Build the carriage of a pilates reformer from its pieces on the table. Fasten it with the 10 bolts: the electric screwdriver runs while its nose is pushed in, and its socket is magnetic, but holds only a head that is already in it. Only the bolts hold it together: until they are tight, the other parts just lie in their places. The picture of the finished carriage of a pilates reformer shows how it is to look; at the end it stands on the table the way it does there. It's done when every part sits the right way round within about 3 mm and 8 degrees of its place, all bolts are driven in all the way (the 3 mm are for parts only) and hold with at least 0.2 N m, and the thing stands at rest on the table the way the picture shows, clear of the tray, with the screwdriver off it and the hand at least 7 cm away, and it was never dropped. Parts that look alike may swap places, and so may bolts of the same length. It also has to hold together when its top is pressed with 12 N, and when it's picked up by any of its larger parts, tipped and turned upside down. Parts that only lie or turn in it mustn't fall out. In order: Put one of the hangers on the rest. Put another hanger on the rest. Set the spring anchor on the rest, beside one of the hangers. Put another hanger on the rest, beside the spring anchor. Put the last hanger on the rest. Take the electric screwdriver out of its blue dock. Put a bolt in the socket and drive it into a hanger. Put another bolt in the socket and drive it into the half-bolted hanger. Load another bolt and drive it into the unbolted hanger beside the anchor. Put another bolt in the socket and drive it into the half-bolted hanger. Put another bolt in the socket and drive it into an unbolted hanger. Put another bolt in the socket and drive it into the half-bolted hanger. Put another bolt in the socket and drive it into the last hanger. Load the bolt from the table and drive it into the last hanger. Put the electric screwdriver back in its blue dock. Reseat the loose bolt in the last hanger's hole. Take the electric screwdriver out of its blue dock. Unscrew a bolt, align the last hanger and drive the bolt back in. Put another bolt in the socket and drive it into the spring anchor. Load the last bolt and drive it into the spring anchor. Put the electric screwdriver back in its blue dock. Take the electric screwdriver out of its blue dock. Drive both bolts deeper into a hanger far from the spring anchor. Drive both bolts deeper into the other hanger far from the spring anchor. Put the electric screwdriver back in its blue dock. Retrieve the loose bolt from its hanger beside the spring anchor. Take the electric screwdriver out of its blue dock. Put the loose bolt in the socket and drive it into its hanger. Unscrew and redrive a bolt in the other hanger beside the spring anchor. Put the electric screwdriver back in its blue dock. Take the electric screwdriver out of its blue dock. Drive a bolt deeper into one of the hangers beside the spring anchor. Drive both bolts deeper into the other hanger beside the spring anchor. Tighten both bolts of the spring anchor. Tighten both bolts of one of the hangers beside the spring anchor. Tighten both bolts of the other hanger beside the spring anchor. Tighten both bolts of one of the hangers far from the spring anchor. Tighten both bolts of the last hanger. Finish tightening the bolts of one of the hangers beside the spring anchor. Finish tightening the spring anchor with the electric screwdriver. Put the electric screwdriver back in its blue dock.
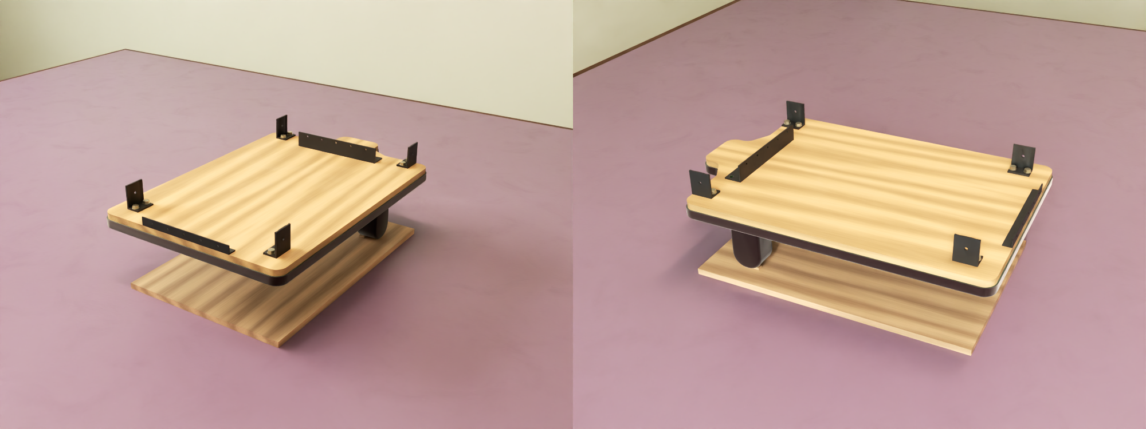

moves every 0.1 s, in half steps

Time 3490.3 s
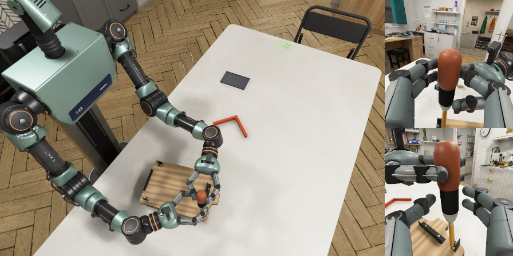C556 R497719320592501538538498408044t500469645i512530646m488529646e376728340 L499708320480503402402496519026t500522644i512479646m488478646e448713428

Ri500501500
hold
hold
hold
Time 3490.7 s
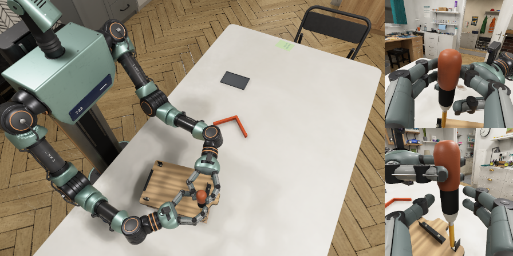C556 R497719320592501538538498408045t500468645i512530646m488530646e376728340 L499708320480503402402496519026t500522644i512479646m488478646e448713428

Rt500501500
hold
hold
hold
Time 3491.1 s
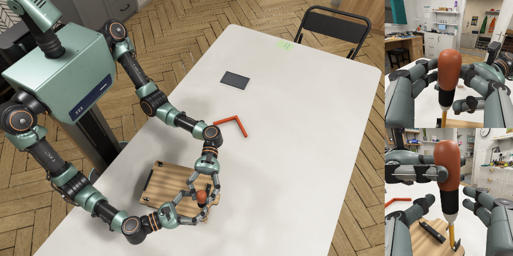C556 R497719320592501538538498408044t500469645i512530646m488530646e376728340 L499708320480503402402496519026t500522644i512479646m488478646e448713428

hold
hold
R498498504
hold
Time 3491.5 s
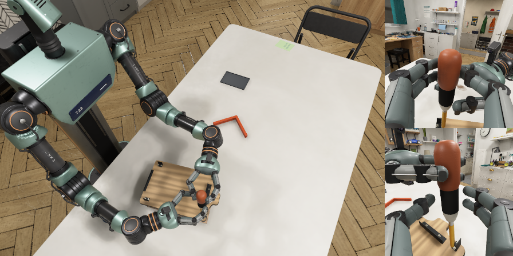C556 R497719320592501538538498408044t500469645i512530646m488530646e376728340 L499708320480503402402496519026t500522644i512479646m488478646e448713428

hold
hold
Lt500469485
hold
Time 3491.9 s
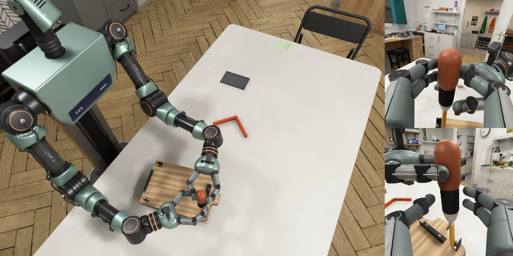C556 R497719320592501538538498408044t500469645i512530646m488530646e376728340 L499708320480503402402496519026t500522644i512479646m488478646e448713428

hold
hold
hold
hold
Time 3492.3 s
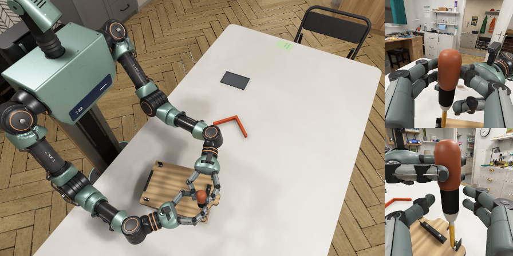C556 R497719320592501538538498408044t500469645i512530646m488530646e376728340 L499708320480503402402496519026t500522644i512479646m488478646e448713428

hold
hold
hold
hold
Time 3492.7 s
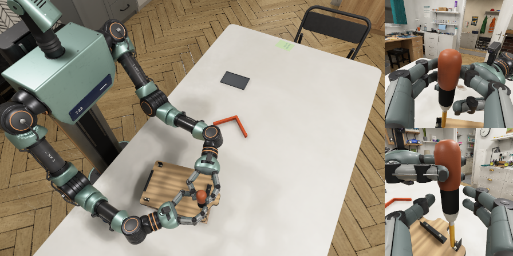C556 R497719320592501538538498408044t500469645i512530646m488530646e376728340 L499708320480503402402496519026t500522644i512479646m488478646e448713428

hold
hold
hold
hold
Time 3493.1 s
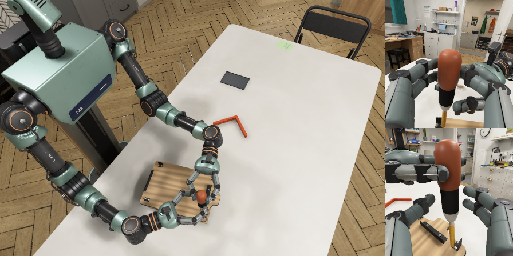C556 R497719320592501538538498408044t500469645i512530646m488530646e376728340 L499708320480503402402496519026t500522644i512479646m488478646e448713428

hold
hold
hold
hold
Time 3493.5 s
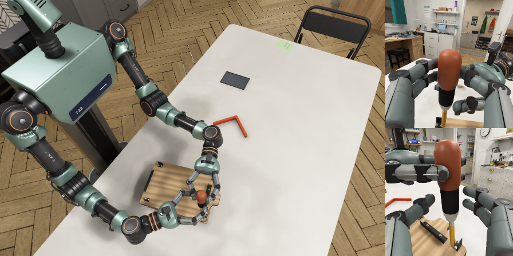C556 R497719320592501538538498408044t500469645i512530646m488530646e376728340 L499708320480503402402496519026t500522644i512479646m488478646e448713428

hold
hold
hold
hold
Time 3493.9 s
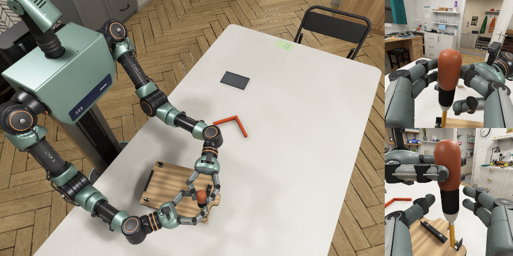C556 R497719320592501538538498408044t500469645i512530646m488530646e376728340 L499708320480503402402496519026t500522644i512479646m488478646e448713428

hold
hold
hold
hold
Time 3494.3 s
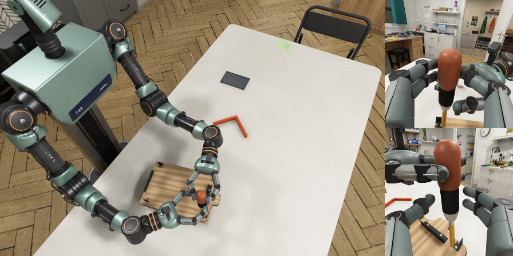C556 R497719320592501538538498408044t500469645i512530646m488530646e376728340 L499708320480503402402496519026t500522644i512479646m488478646e448713428

hold
hold
hold
hold
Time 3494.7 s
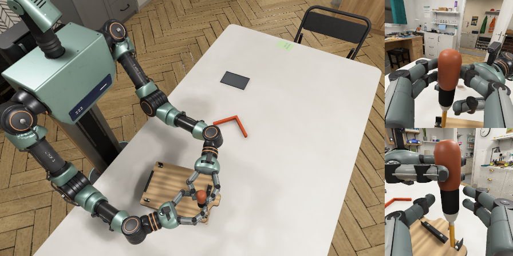C556 R497719320592501538538498408044t500469645i512530646m488530646e376728340 L499708320480503402402496519026t500522644i512479646m488478646e448713428

hold
R498496501
R502498496 L500496497
R503498490 L502498493
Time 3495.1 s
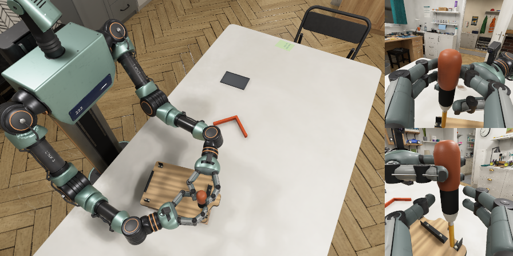C556 R497719319592501538538498408044t500469645i512530646m488530646e377728340 L499708320480503402402496519026t500522644i512479646m488478646e448713428

R504500489 L503500490
R501502492498500501500 L502502493
R500502497 L500498497
R498500501
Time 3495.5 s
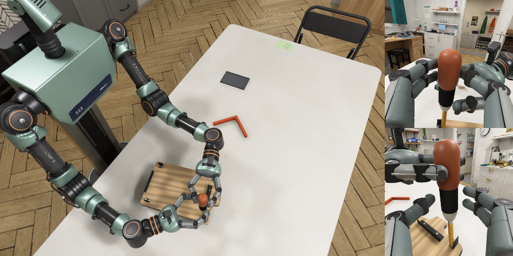C556 R498720317592501538538498408044t500469645i512530646m488530646e378727338 L500708318480503402402496519026t500522644i512479646m488478646e450711427

R498500504 L498500504
R498502504 L500502503
R498502501 L500504503
R498504501t500504500i500496500m500496500 L498502504
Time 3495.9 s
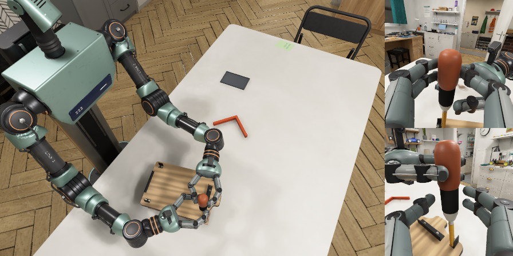C556 R498720317592501538538498408044t500469645i512530646m488530646e378727339 L500709318480503402402496519026t500522644i512479646m488478646e450710427

Rt500505500i500495500 L498502504
R498502504t500505500m500496500 L497500502
Rt500505500i500496500m500496500
Rt500505500i500496500m500496500
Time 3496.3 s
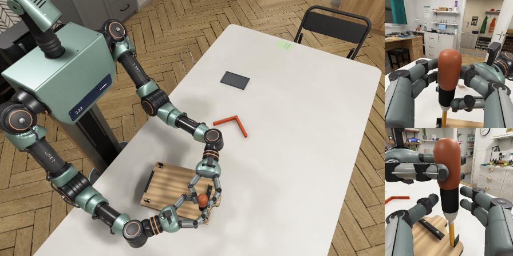C556 R498721317592501538538498408032t500475645i512525646m488525646e377727339 L500710318480503402402496519026t500522644i512479646m488478646e450711427

Rt500505500i500496500m500496500
Rt500505500i500496500m500496500
Rt500505500i500501500m500496500
Rt500506498i500496499m500496499
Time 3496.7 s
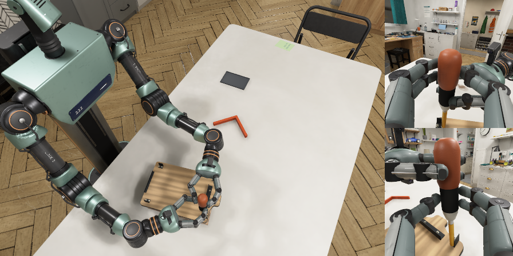C556 R498721317592501538538498408027t500479646i512523647m488523647e378727339 L500710318480503402402496519026t500522644i512479646m488478646e450711427

Rt500518492i500485495m500486495
Rt500529484i500475490m500476490
Rt500531482i500474489m500474489
Rt500531482i500473489m500474489
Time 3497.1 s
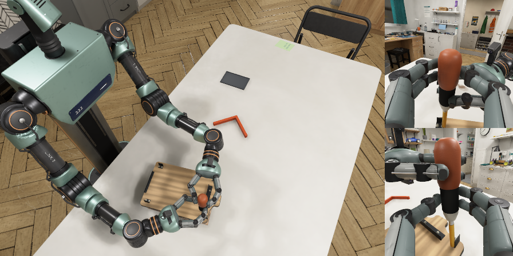C556 R498721318592501538538498408023t500482644i512521646m488521646e378727339 L500710318481503402402496519026t500522644i512480646m488478646e450711427

Rt500531483
hold
hold
hold
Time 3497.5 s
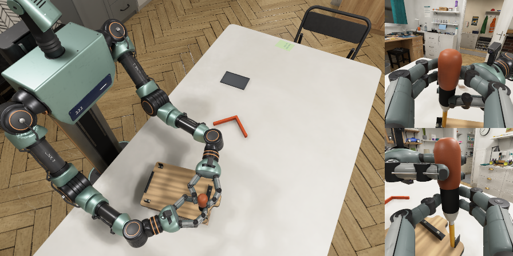C556 R498721317592501538538498408023t500482644i512521646m488521646e378727339 L500710318481503402402496519026t500522644i512480646m488479646e450711427

hold
hold
hold
hold
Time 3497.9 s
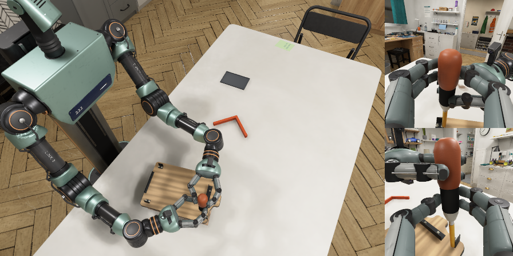C556 R498721317592501538538498408023t500482644i512521646m488521646e378727339 L500710318481503402402496519026t500522644i512480646m488479646e450711427

hold
Rm500473489
hold
hold
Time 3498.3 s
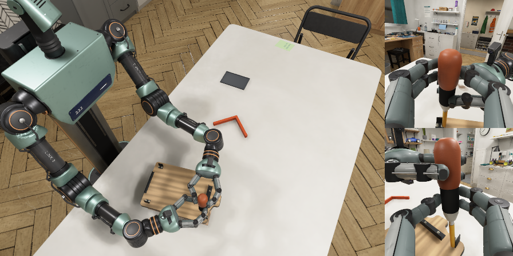C556 R498721317592501538538498408023t500482644i512521646m488521646e378727339 L500710318481503402402496519026t500522644i512480646m488479646e450711427

hold
hold
hold
hold
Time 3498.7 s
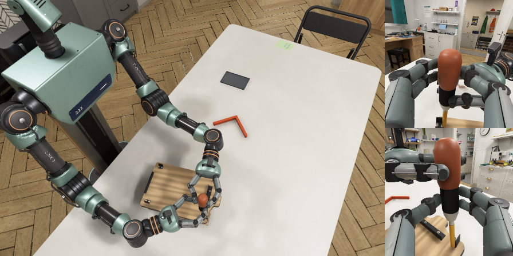C556 R498721317592501538538498408023t500482644i512521646m488521646e378727339 L500710318481503402402496519026t500522644i512480646m488479646e450711427

hold
hold
hold
hold
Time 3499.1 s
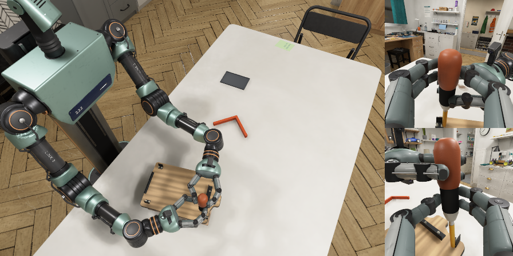C556 R498721317592501538538498408023t500482644i512521646m488521646e378727339 L500710318481503402402496519026t500522644i512480646m488479646e450711427

hold
hold
hold
hold
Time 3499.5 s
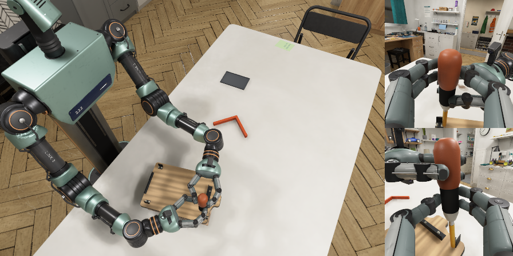C556 R498721317592501538538498408023t500482644i512521646m488521646e377727339 L500710318481503402402496519026t500522644i512480646m488479646e450711427

hold
hold
hold
Rt500530484
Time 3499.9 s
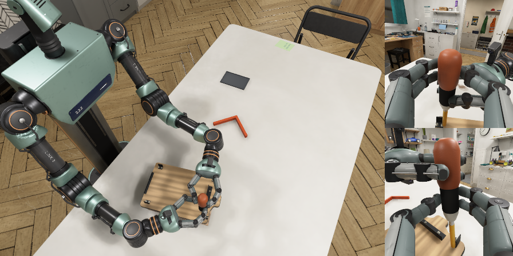C556 R498721317592501538538498408023t500482644i512521646m488521646e378727339 L500710318481503402402496519026t500522644i512480646m488479646e450711427

hold
hold
hold
hold
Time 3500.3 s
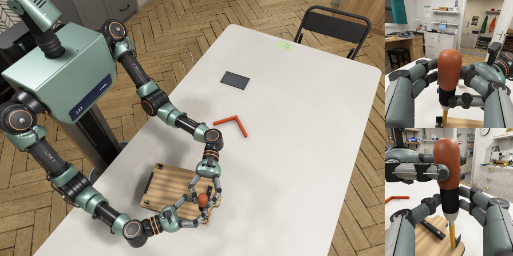C556 R498721317592501538538498408023t500482644i512521646m488521646e378727339 L500710318481503402402496519026t500522644i512480646m488479646e450711427

hold
hold
hold
hold
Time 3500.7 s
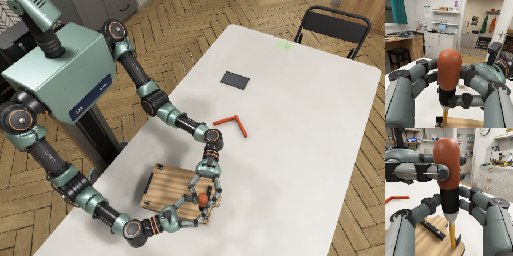C556 R498721317592501538538498408023t500482644i512521646m488521646e378727339 L500710318481503402402496519026t500522644i512480646m488479646e450711427

Lm500524491
hold
hold
hold
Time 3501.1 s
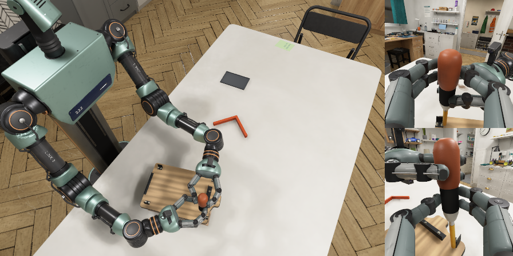C556 R498721317592501538538498408023t500482644i512521646m488521646e378727339 L500710318481503402402496519026t500522644i512480646m488479646e450711427

hold
hold
hold
hold
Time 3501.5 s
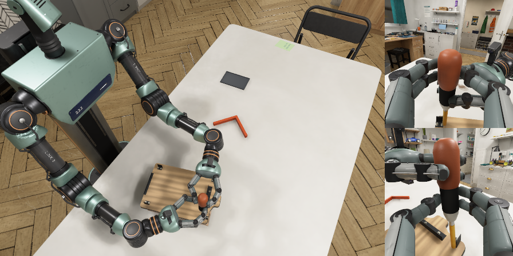C556 R498721317592501538538498408023t500482644i512521646m488521646e378727339 L500710318481504402402496519026t500522644i512480646m488479646e450711427

Lt500472486i500522490m500522492
Lt500487495i500511496m500510497
Lt500501500i500500501m500500501
Lt500502500i500498500m500498500
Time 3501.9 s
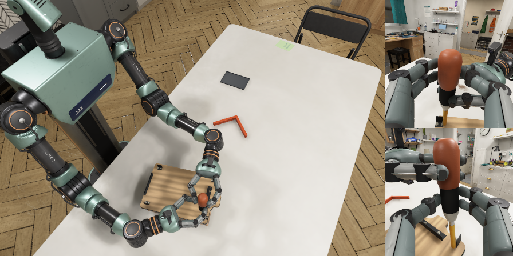C556 R498721317592501538538498408023t500482644i512521646m488521646e378727339 L500710318481504402402496519029t500524645i512478646m488478646e450711427

Lt500502500i500497500m500497500
Lt500503500i500496500m500496500
L498498504t500507500i500492500m500493500
hold
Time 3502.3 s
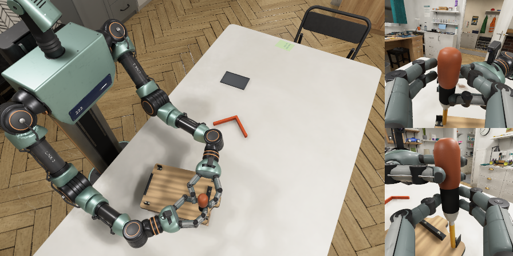C556 R498721317592501538538498408023t500482644i512521646m488521646e378727339 L500710318480504402402496519040t500529645i512473646m488472646e450711427

hold
hold
hold
L498496504499500498500
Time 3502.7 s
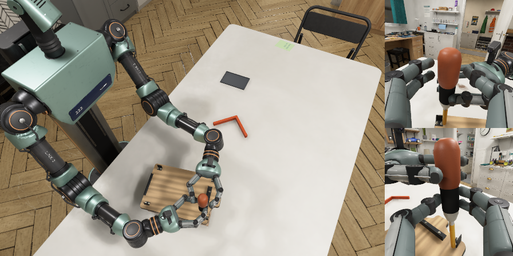C556 R498721317592501538538498408023t500482644i512521646m488521646e378727339 L500710318480503402402496519045t500532645i512469646m488469646e450711427

L498494504496500498500
L498494507493498498500
Rm500473488 L497492510492498499500
L497492510492500499500
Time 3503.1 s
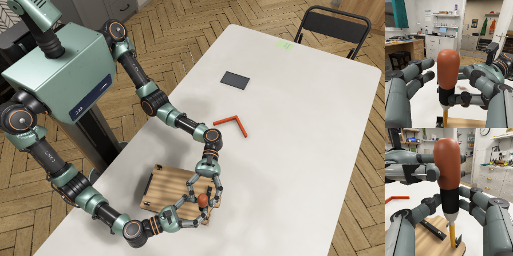C556 R498721317592501538538498408023t500482644i512521646m488521646e377727339 L499709319481499402402498519046t500532645i512469646m488469646e449712427

L499492508492500499500
hold
L498496504
L497496502
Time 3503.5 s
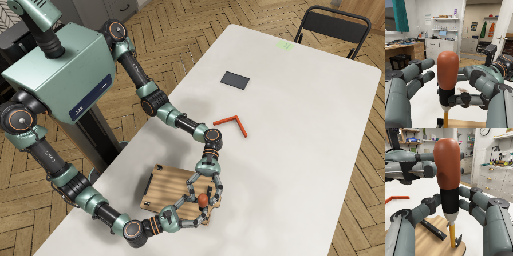C556 R498721317592501538538498408023t500482644i512521646m488521646e378727339 L500708320481497402402499519046t500532645i512469646m488469646e449713428

Lt500496500i500504500m500504500
hold
Li500504500m500504500
Lt500496500i500504500m500504500
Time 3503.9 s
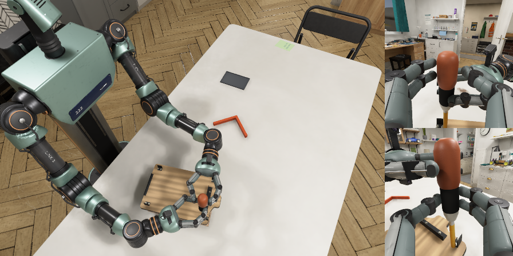C556 R498721317592501538538498408023t500482644i512521646m488521646e378727339 L499708320481497402402499519038t500528645i512473646m488473646e449713428

Li500504500m500504500
Lt500496500i500504500m500504500
Lt500496500i500499500m500499500
Lt500497501
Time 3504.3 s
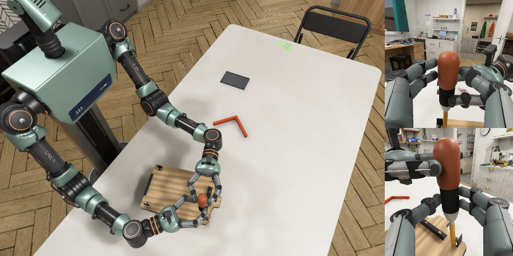C556 R498721317592501538538498408023t500482644i512521646m488521646e377727339 L499708320481497402402499519033t500524645i512474647m488474647e449713428

Lt500494498i500506498m500507498
Ri500473488 Lt500482493i500518495m500518495
Lt500471485i500527490m500527490
Lt500470484i500527490m500527490
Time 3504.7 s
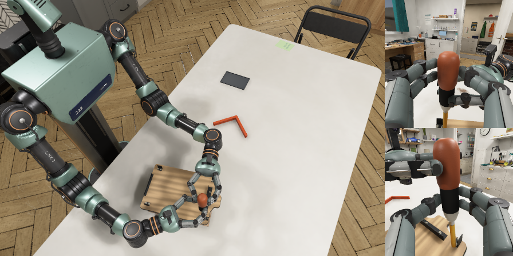C556 R498721317592501539539498408022t500482644i512521646m488522646e377727339 L499708320481497402402499519028t500522644i512476646m488476646e449713428

Lt500469484m500527490
Rt500529485 Li500527490
hold
hold
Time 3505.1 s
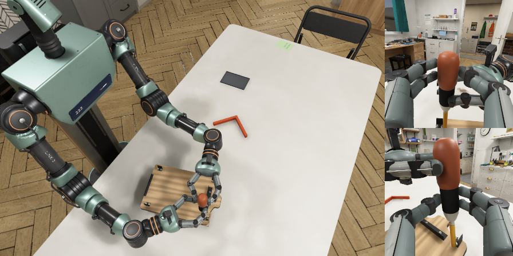C556 R498721317592501539539498408023t500482644i512521646m488521646e377727339 L499708320481497402402499519028t500521644i512477646m488476646e449712428

hold
hold
hold
hold
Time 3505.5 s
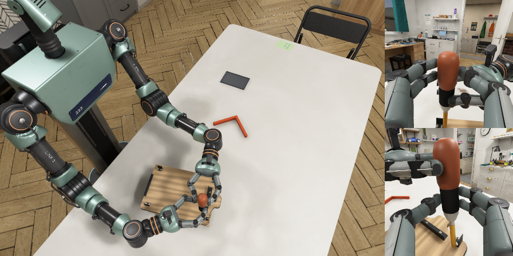C556 R498721317592501539539498408023t500482644i512521646m488521646e378727339 L499708320481497402402499519028t500521644i512477646m488476646e449712428

hold
hold
R500498503
R500504503 L498502504
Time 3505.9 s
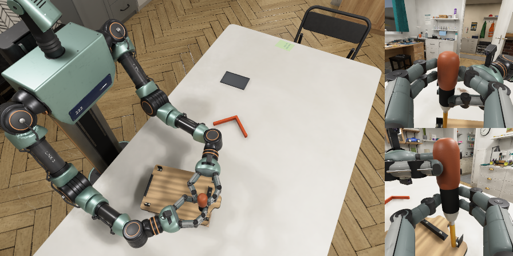C556 R498721317592501539539498408023t500482644i512521646m488521646e378727339 L499708320481497402402499519028t500521644i512477646m488476646e449712428

R500508503 L497508502
R500512503 L497512502
R501512502m500472488 L498510501
L501508502500500500500t500470485
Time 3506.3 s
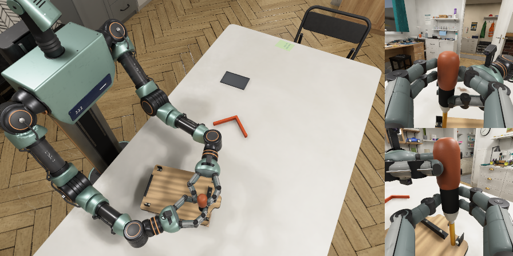C556 R498723318592501539539498408022t500482644i512521646m488521646e378727339 L499710320481497402402500519028t500521644i512477646m488476646e449713428

R500504500500502500500
L498502501
Rm500473488
hold
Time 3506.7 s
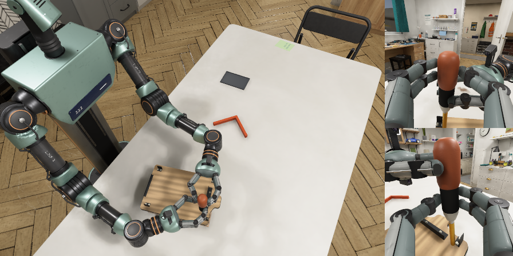C556 R498723318592501538538498408022t500482644i512521646m488521646e378727339 L499710320481496402402500519028t500521644i512477646m488476646e449712428

R500500500 L498498501
R498494501 L498494501
R497490500 L498490501
R497490500
